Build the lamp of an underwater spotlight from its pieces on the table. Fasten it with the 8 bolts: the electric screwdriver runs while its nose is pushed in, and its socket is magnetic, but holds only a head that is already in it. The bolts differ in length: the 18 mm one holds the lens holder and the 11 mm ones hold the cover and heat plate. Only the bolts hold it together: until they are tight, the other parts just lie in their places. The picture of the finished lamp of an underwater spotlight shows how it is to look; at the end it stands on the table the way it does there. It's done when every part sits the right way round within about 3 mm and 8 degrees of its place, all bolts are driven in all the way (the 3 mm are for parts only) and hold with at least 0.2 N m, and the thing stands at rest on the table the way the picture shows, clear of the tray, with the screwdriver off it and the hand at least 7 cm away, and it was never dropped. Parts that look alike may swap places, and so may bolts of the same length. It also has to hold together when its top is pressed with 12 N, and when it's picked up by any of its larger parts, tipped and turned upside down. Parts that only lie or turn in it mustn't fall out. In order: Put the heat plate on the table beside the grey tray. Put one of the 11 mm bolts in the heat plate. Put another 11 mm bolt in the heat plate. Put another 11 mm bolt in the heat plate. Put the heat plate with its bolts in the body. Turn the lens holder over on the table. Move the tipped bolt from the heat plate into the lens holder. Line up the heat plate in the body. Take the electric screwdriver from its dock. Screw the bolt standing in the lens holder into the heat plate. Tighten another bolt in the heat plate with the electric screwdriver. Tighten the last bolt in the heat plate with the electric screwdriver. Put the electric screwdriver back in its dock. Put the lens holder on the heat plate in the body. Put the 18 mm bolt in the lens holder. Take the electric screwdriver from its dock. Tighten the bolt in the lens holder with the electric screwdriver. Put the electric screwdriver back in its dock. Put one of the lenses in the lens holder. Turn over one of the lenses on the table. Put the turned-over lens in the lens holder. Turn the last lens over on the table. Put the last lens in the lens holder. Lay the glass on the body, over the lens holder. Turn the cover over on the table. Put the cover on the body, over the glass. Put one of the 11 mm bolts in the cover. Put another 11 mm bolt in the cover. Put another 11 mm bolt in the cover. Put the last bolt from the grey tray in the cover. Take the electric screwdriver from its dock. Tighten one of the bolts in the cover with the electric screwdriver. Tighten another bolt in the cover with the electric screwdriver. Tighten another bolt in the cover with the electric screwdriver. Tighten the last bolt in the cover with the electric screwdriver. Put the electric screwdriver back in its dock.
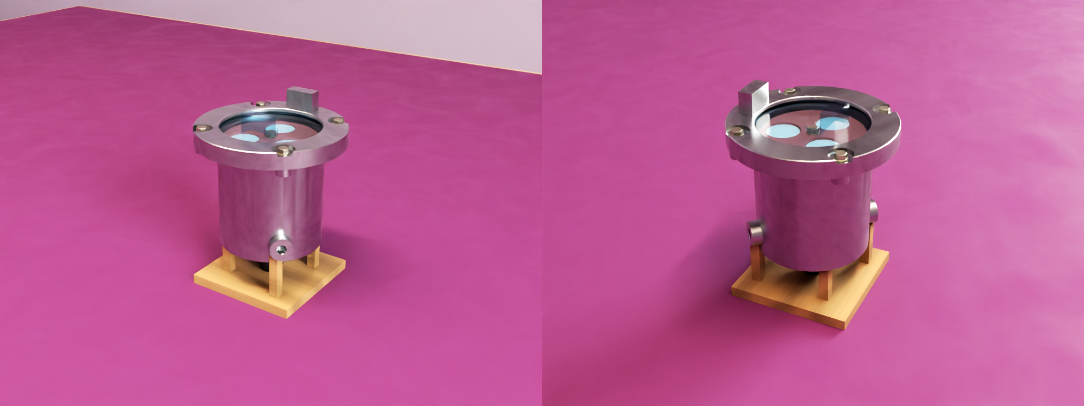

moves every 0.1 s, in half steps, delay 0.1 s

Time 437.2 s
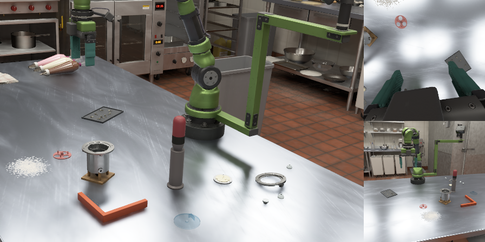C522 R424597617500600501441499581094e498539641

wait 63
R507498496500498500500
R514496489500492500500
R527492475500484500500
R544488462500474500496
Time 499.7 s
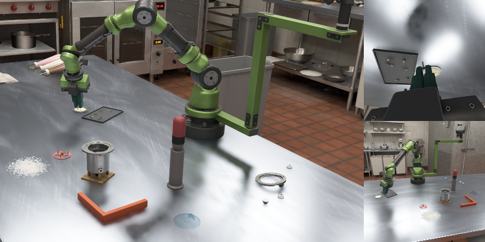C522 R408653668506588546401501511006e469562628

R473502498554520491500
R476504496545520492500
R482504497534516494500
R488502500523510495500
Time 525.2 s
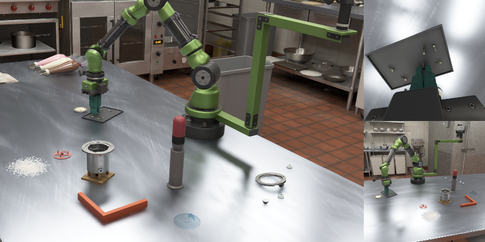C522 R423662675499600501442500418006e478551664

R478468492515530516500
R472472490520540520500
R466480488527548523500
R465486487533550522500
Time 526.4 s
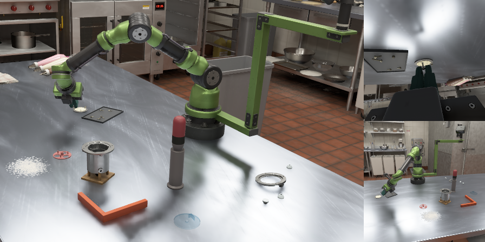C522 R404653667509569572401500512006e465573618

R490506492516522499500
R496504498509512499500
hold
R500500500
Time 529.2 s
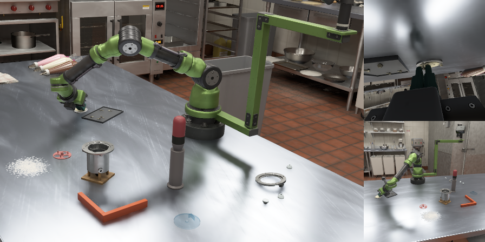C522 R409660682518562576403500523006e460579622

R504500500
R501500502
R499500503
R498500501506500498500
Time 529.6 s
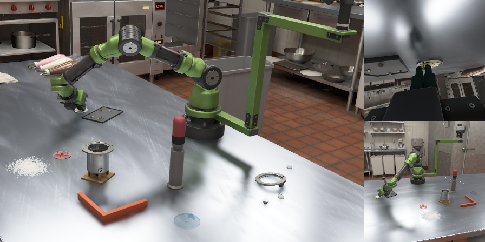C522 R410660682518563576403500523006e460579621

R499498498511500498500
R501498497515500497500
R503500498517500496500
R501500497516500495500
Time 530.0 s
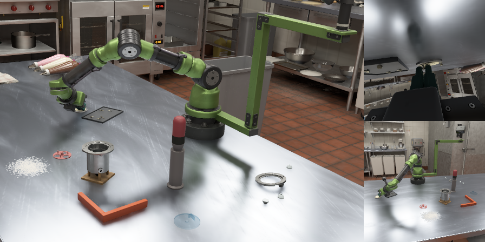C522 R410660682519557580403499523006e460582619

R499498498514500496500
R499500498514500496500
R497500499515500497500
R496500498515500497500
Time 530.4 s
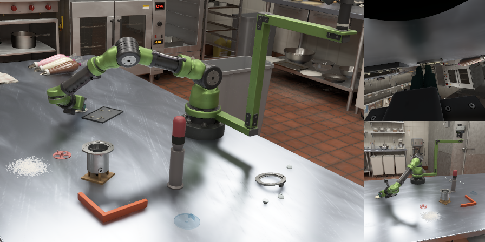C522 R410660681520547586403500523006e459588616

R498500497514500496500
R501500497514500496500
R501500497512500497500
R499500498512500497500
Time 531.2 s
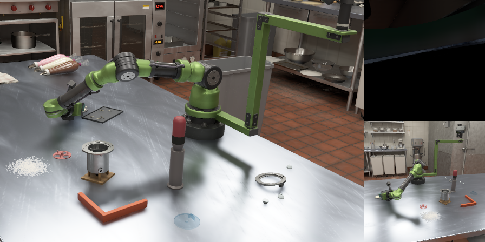C522 R409659680522529593403499523006e458598612

hold
hold
hold
hold
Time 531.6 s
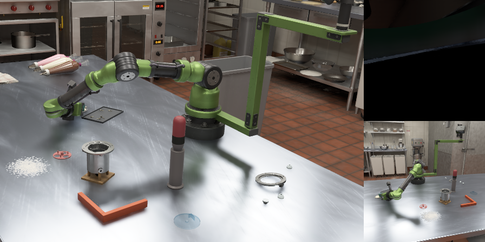C522 R409659680522530593403499523006e458598612

hold
hold
hold
hold
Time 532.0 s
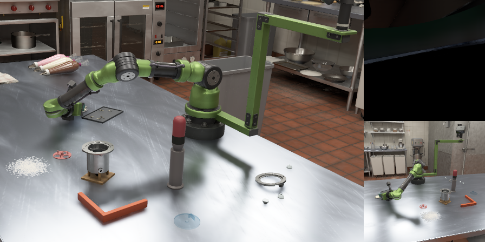C522 R409659680522530593403499523006e458598612

hold
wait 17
R500500500500500500514
R500500500500500500505
hold
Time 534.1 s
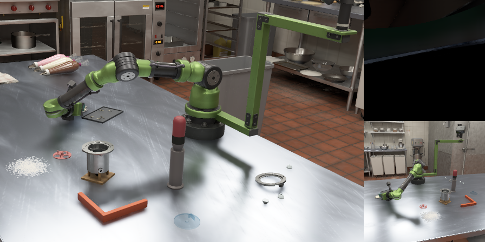C522 R409659680522530593403499523006e458598612

hold
R500498500
R500494500
R500486500
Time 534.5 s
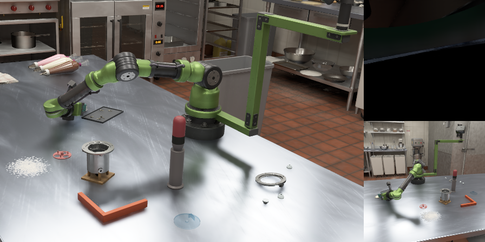C522 R409659681522530593403499523011e459598612

R500472500496502500500
R499466503488506503500
R498466504478510507500e503452519
R498476504465516513503
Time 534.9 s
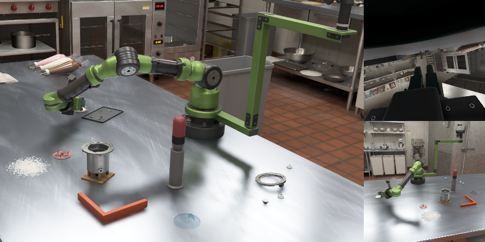C522 R409654681523534591403500525011e459593613

R498490504454520518500
R497498502449522521500
R493500500447524525500
R493500500446524527495
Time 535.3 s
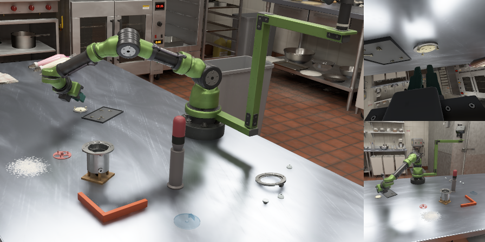C522 R409651682529563572408498539014e459580624

R493500500447524529500
R490500499448524531500
R488498500452526533506
R488496500455524534500
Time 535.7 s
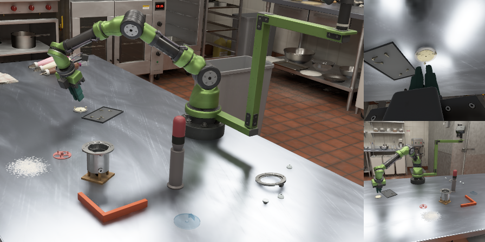C522 R407651682522591535417498556008e462567640

R488496500461520532500
R490494499470516527500
R494496499479512519500
R497498499489506509500
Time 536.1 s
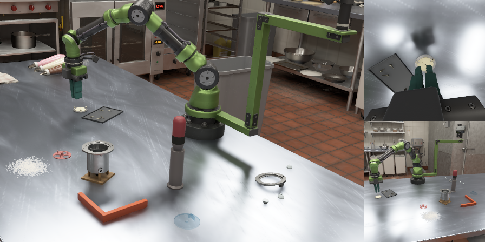C522 R405650682502600504428499569009e467559651

hold
R500500500498500501500
hold
hold
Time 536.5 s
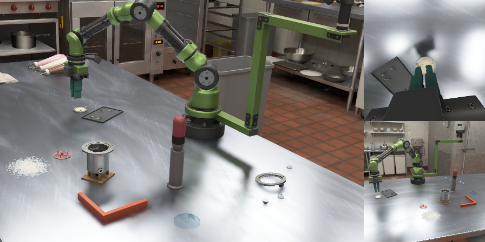C522 R404650682498600499430499571009e468558653

R500500500
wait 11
R500504500
R502512503
R505524504
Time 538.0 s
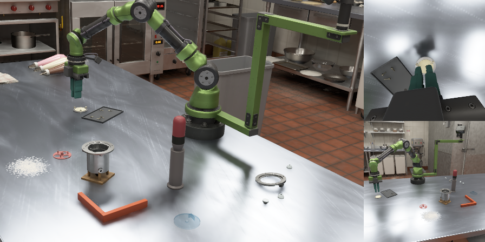C522 R404650682498600499430499571009e468558654

R509538506
R510546508
R507540507
R505528504e490512495
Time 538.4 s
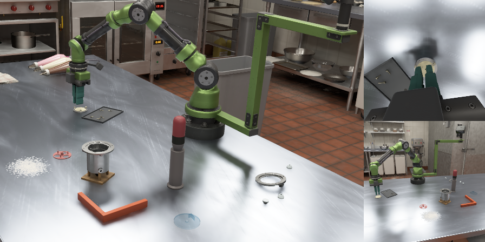C522 R406658683498600499430499571009e467560655

R502518503
R500512500
R500508500
R500504500500500500509
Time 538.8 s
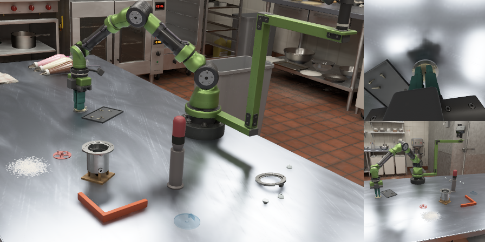C522 R406663684498600499430499571009e465562654

hold
hold
hold
hold
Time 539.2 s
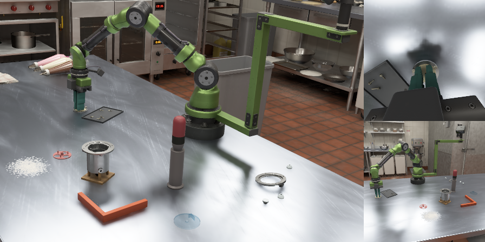C522 R406663684498600499430500571013e465562654

hold
hold
hold
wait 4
R500502500502500499505
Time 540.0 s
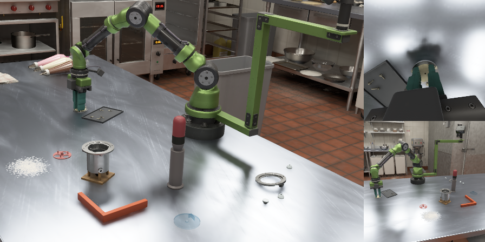C522 R406663684498600499430499571018e465562654

hold
R500502500500500500500
hold
hold
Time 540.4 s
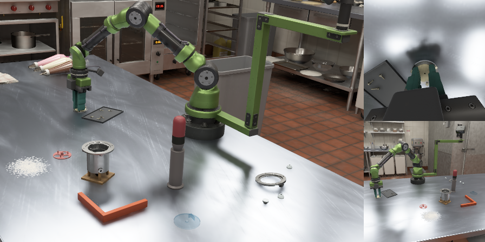C522 R406663684498600499430499571021e465563654

hold
hold
hold
hold
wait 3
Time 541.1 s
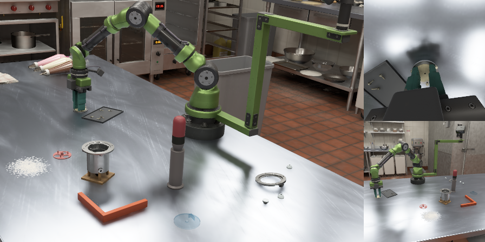C522 R406663684498600499430499571021e465563654

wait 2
R500498500
R501490497
R501478490
R505468478500502500500
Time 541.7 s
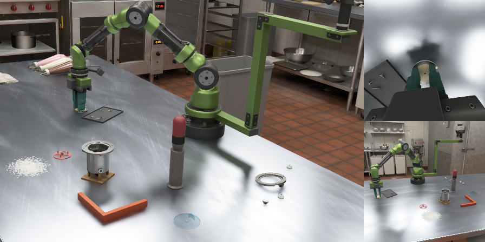C522 R406662683498600499430499571021e465562654

R510464460500504500500
R514466441500506500500
R516472425500506500500
R518476417500508500500
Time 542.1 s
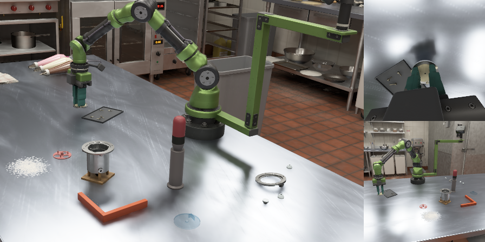C522 R408655675498600499432499573021e470556649

R520478413500508500500
R521478410500508500500
R519478412499508498500
R519476412499506498500
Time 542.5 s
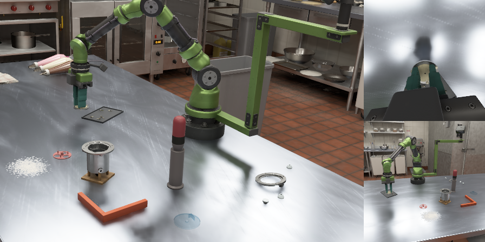C522 R413650656497600500436498577021e478550640

R523476409500506500500
R523478409500508500500
R521480410499508498500
R521480410499508498500
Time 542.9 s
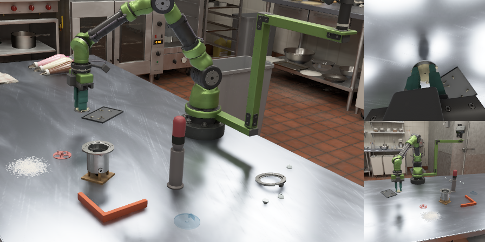C522 R418645636497600500441498580021e485547633

R521476410500508500500
R521476410500508500500
R519476412500508500500
R519474414498508501500
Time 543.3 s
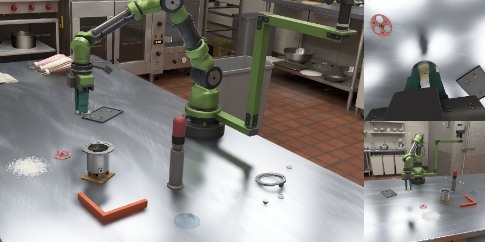C522 R422640616497600500446498584021e491545627

R519474414498506501500
R520476413499506498500
R518478410499508498500e512510464
R519476407500508500500
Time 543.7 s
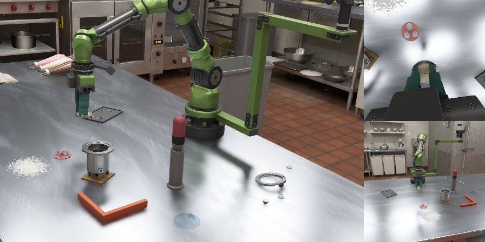C522 R427634597497600500451499587021e495545621

R522476408500508500500
R522478408500508500500
R523480409500506500500
R522480412500506500500
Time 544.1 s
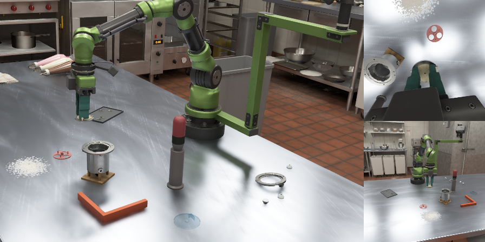C522 R432628573497600500457499590021e497550611

R521478410498508501500
R520478416498508501500
R518480424499506498500
R514484441499504498500
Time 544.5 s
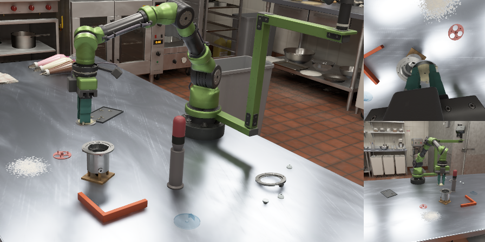C522 R436624557496600500462499592021e498554605

R509490463
R506494480498502501500
hold
R500500500500500500500
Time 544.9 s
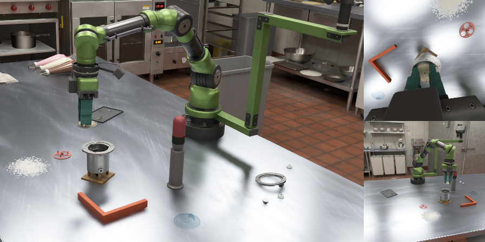C522 R439621547497600500464499593021e497558601

hold
R500500500
hold
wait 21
R503506501499500503500
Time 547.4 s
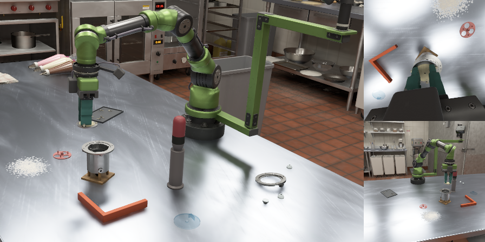C522 R439621547497600500464499593021e497558601

R509518503497500507500
R516532506496500512500
R519544511494500516500
R522548512493500519500
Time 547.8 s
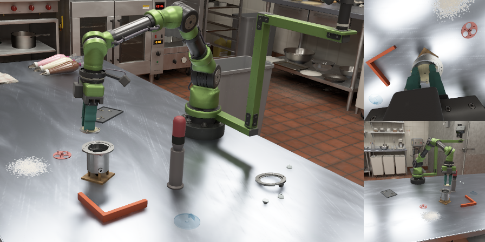C522 R442628549489599496464499593021e503553603

R522546512493502519500
R517540508494500513500
R508532505
R504522502499500503500
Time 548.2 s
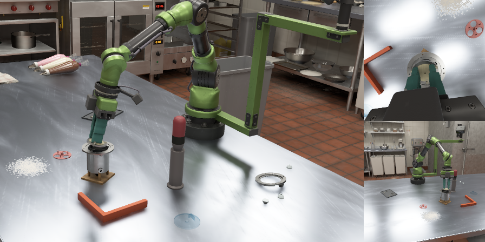C522 R445637550479597492464500593021e508550605

R501514502
R501508502
R504506502
R503504501501500497500
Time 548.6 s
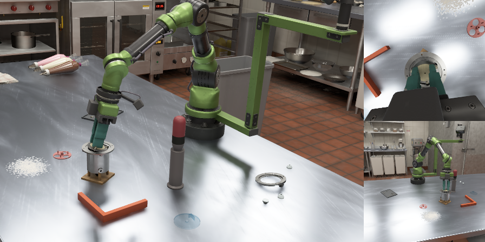C522 R446640551478597492464499593021e508550604

R502504499502500496500
R502504499502500496500
R502504499501500494500
R502504499
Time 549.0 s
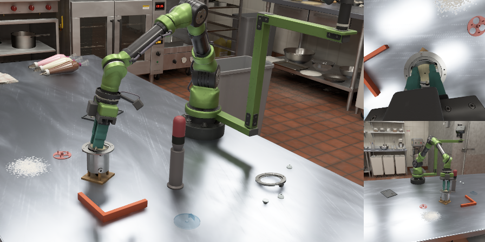C522 R446640551480598493464499593021e508551604

hold
hold
hold
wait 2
R503504501
